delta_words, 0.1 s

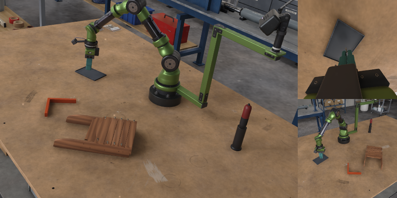R -226 886 1778, -5 100 0, 9 0 -100, 6. Camera 1696, 6 51 86, 99 -11 0

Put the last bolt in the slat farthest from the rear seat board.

R left 8 up 31 near 29 ccw 9 close 6
